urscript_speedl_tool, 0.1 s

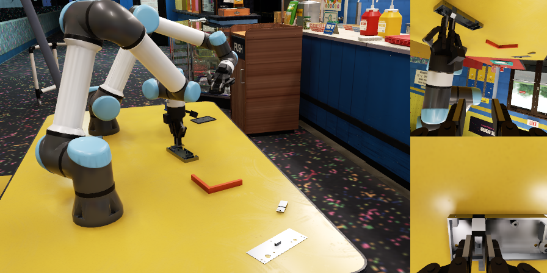R -132 566 1617, 0 100 0, 51 0 -86, 14. L 42 384 1814, -27 30 -92, 96 13 -24, 30. Camera 618, -1 32 95, 100 3 0

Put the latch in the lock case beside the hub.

speedl(in_tool([0.004, -0.004, 0.006, 0.00, 0.00, 0.00]), a=5) # right
rq_move(255) # right
speedl(in_tool([0.000, 0.000, 0.000, 0.00, 0.00, 0.00]), a=5) # left
rq_move(166) # left
